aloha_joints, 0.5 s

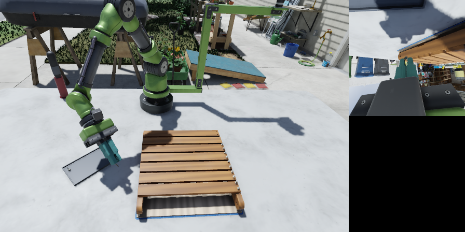R joints 33 33 -4 112 55 64 19, 437 -124 85, 56 51 -65, -74 67 -11, 6. Camera 838 10 551, -80 8 -60, 7 100 5
[0.584, 0.571, -0.071, 1.955, 0.965, 1.109, 0.337, 0.06]

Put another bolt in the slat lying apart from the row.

[0.120, 0.332, -0.145, 2.075, 0.661, 0.794, 0.994, 0.00]
